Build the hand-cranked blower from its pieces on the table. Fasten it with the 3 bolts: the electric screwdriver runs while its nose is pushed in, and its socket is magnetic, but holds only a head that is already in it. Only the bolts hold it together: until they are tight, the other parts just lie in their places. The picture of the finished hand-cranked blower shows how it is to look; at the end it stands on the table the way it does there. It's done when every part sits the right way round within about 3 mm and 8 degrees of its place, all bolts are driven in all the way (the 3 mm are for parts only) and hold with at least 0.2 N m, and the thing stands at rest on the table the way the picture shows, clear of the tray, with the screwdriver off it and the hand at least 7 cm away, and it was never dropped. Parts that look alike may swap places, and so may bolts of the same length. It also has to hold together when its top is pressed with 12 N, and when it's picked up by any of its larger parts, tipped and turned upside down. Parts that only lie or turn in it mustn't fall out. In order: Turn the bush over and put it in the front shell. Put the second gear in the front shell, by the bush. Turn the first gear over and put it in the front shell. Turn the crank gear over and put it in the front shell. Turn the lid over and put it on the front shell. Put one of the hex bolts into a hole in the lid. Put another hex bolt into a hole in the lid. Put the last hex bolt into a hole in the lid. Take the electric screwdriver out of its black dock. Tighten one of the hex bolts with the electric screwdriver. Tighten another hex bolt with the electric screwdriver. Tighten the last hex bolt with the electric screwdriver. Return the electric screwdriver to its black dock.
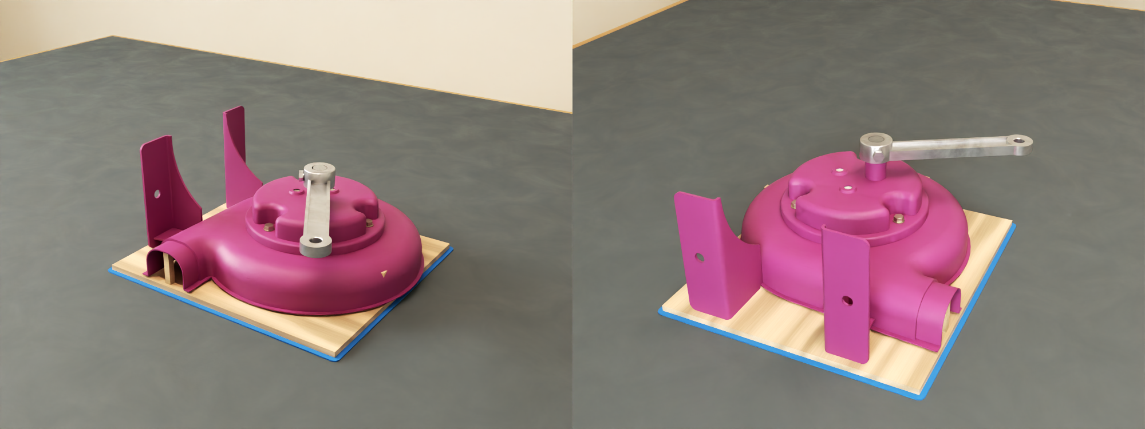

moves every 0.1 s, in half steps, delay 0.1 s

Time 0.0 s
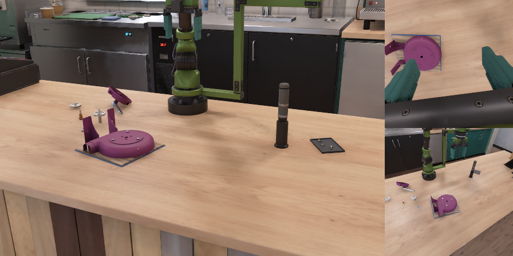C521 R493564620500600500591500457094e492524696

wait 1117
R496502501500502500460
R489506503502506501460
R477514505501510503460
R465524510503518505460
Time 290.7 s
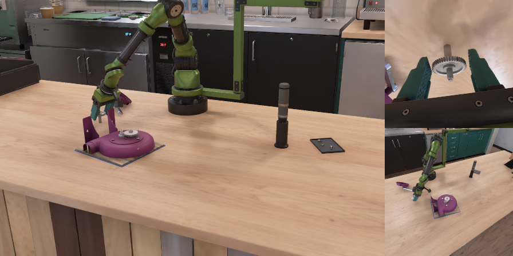C521 R406647673462587533435500424057e481541661

hold
R500500500500500500497
hold
R500500500500500500497
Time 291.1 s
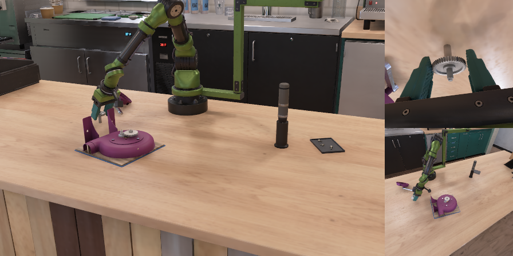C521 R406647673462587533435500424051e481541661

hold
R500500500500500500497
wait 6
Re516512482
hold
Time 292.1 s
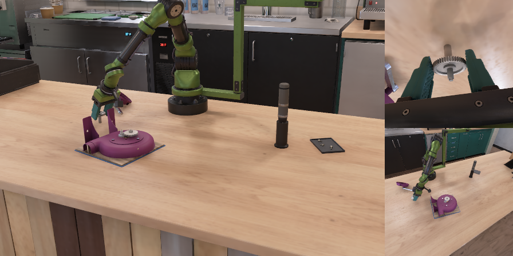C521 R406647673462587532435500424049e481541661

hold
hold
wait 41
R500498500
R500494500
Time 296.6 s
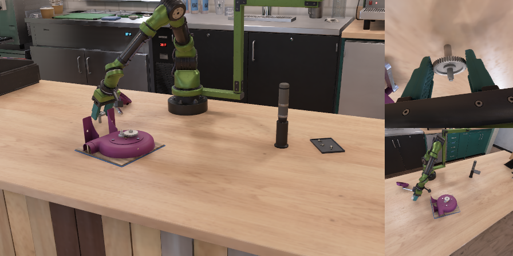C521 R406647673462587533435500424049e483543659

R500488500
R499478497498500499500
R497470495497500497500
R498474493491500489500
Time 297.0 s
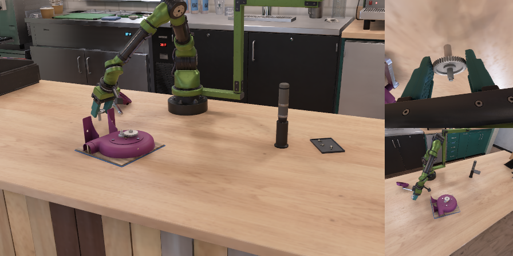C521 R406644673462587532435500424049e484541661

R501482492485500481500
R502490488481500475500
R501494484477500474500
R500496481476500471500
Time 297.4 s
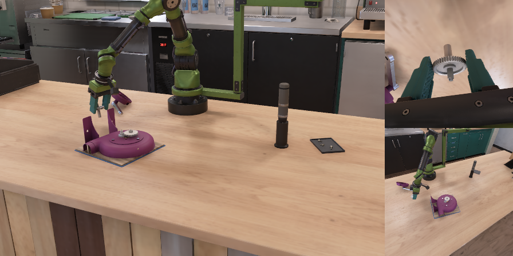C521 R406640671476595521435501424049e478535670

R500498481474500471500
R502500482474500471500
R502500482476500471500
R502500482476500471500
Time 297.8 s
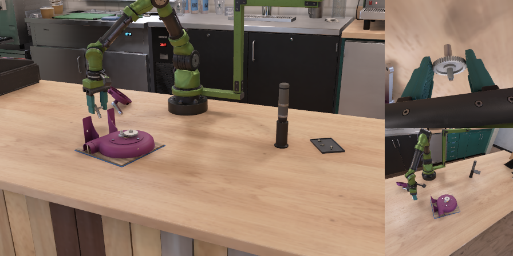C521 R406640667497600503435500424049e469534678

R502502482476500471500
R502502482476500471500
R502500482476500471500
R502500482476500471500
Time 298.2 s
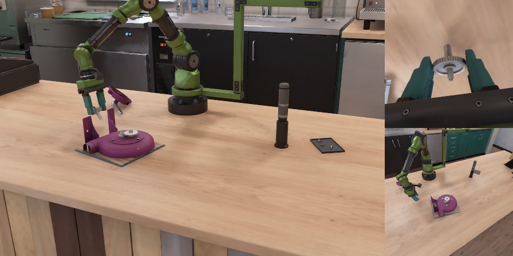C521 R406640663518597485435500424049e459537681

R499502483476500471500
R499504483476502471500
R501504484476502471500
R501504484474500471500
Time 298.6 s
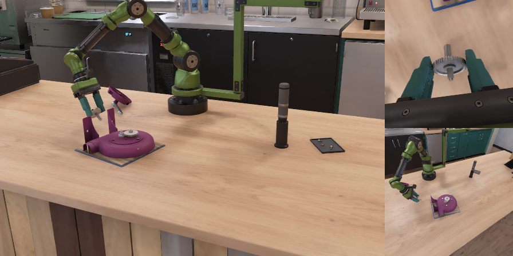C521 R406641659538587468435500424049e448543683

R498504485474500471500
R498504485476500471500
R498506485476500471500
R498508485476500471500
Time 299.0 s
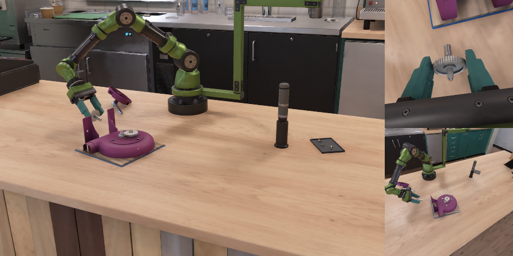C521 R406641655555569453435500424049e436552687

R498508487477500472500
R499514489482500478500
R498520493486502485500
R499522496
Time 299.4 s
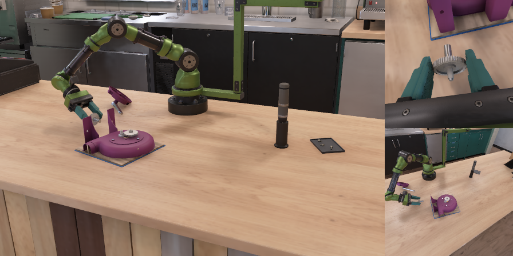C521 R406644653566550444436500424049e427563691

R499522497499500497500
R498516499
R497510503
R494504506
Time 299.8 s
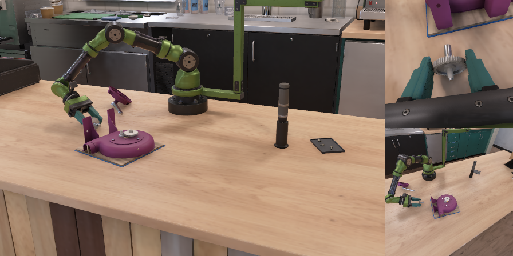C521 R406648652567547443435500424049e424568692

R489504509
R488506511
R488506511499500502508
R488506511
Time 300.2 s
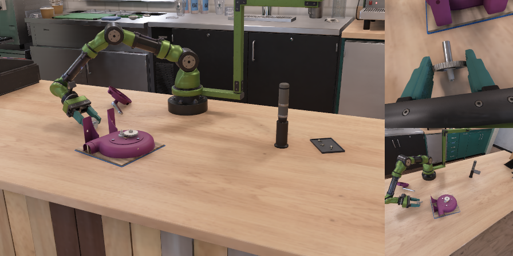C521 R404648654567547443435500424049e423570693

R489506509
R489506509
R489506509
R494504506
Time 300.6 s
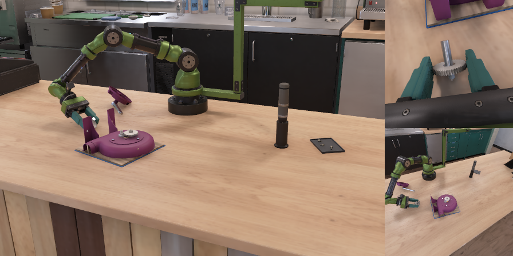C521 R401649656567547443435500424049e422572694

R497502503
R497502503502500501500
hold
hold
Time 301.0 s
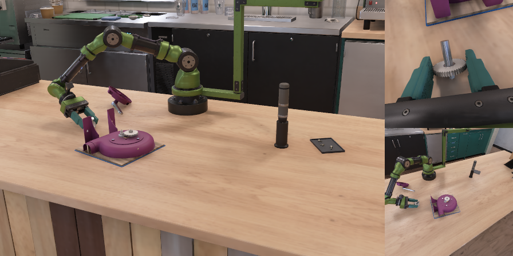C521 R400650657567547443435500424049e421573695

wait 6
R502502501500500500514
R502502501500500500512
hold
hold
hold
R500500500
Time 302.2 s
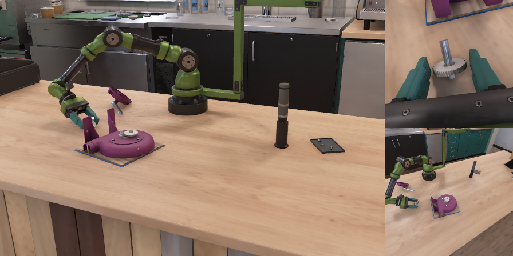C521 R400650657567547443435500424061e421573695

hold
R495498503
R492494506
R486490510
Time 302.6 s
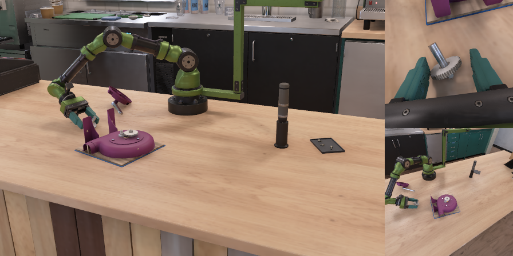C521 R400650657567547443435500424061e421573695

R483486515
R477486520
R475488519
R479490514
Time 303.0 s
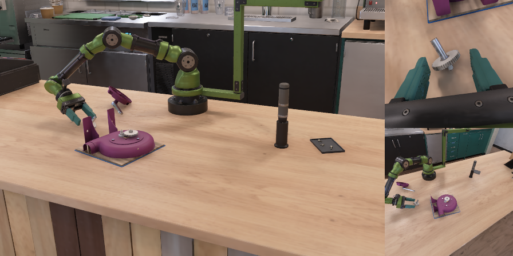C521 R396647661567547443435500424061e420574698

R486494510e498508499
R494496505
R497498501
hold
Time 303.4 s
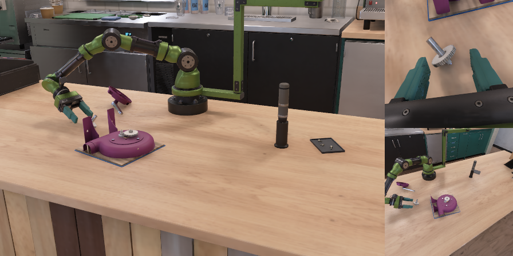C521 R393646662567547443435500424061e420576699

hold
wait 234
R500500500500500500497
R502496501501500503500
R504490501502500507500
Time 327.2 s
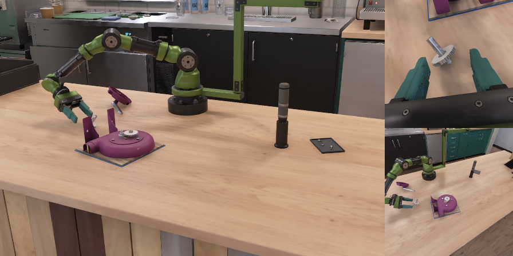C521 R393645663567547443435500424061e420576699

R508478501502498515497
R511466499502498521500
R511458497504496528497
R513456498506496533500
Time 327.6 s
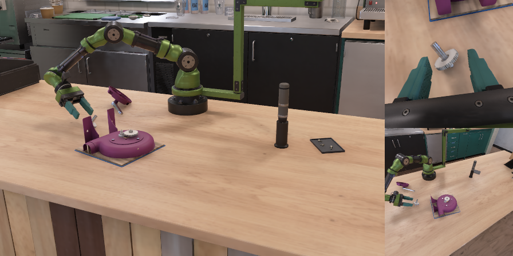C521 R395641663562554444436494423055e424567697

R513460498508494536497
R511466499508494536500
R511470499508494536497
R511474499508494536500
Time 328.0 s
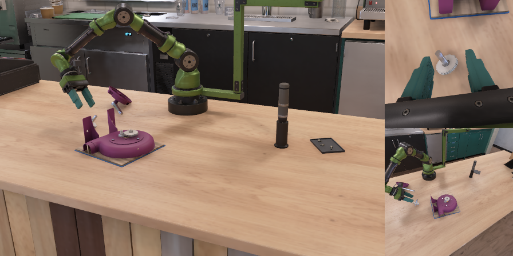C521 R397633662548571449442482421049e436550694

R511480497510492535497
R509486499510490535500
R509490499512490535497
R511494499513492533500
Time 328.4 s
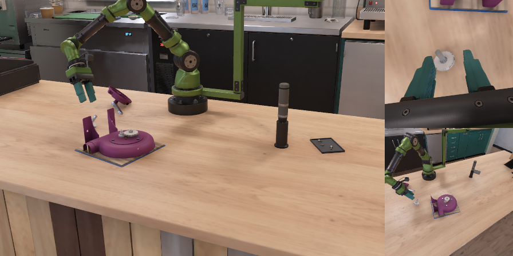C521 R400628662529585456453473416043e449539692

R511498499513490531497
R510504501515490532500
R510508501517490533497
R512512502517488533500
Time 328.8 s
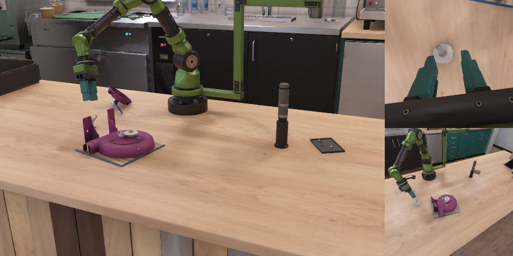C521 R402628662510594466466472410037e460532692

R511520504517488533497
R512526502518488531500
R510530501517490526497
R509528499516492524500
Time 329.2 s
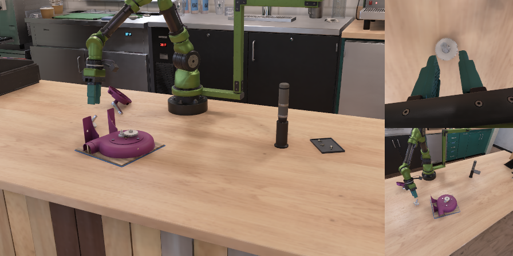C521 R404632662489597479480477405031e469528692

R506522500513494519500
R503514499508496513500
hold
R502502501501498503500
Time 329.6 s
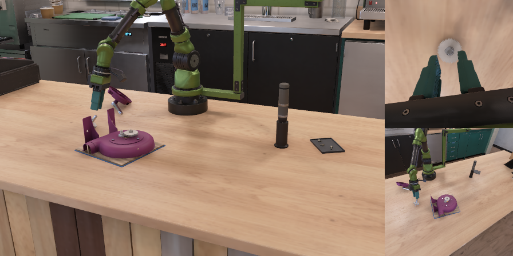C521 R406637662476596487487483402028e472528690

hold
R500500500
hold
hold
hold
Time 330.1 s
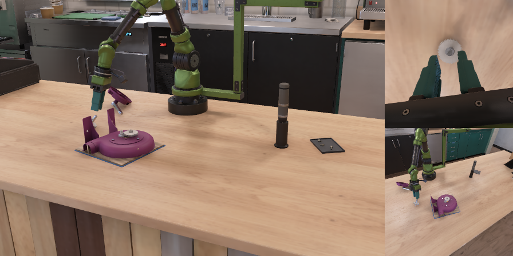C521 R406637662476596487488484402028e472528690

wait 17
R498506499
R494518498
R490526497
R490528497
